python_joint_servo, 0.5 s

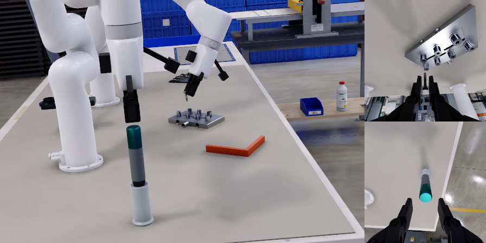R joints -20 -11 -41 119 -8 69 -62, 252 -718 265, -1 0 -100, 9 -100 0, 50. L joints 2 22 31 114 14 65 37, 401 33 107, -46 -18 -87, 23 -97 8, 14. Camera 347 -1870 588, 1 95 -30, 100 -3 -7
right.servo_j([-0.346, -0.189, -0.709, 2.083, -0.138, 1.210, -1.088])
right.gripper.move(0.050)
left.servo_j([0.036, 0.383, 0.538, 1.995, 0.241, 1.135, 0.653])
left.gripper.move(0.014)

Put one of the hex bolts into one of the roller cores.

right.servo_j([-0.346, -0.188, -0.711, 2.082, -0.136, 1.211, -1.090])
left.servo_j([0.103, 0.565, 0.550, 1.816, 0.192, 1.207, 0.794])
left.gripper.move(0.000)
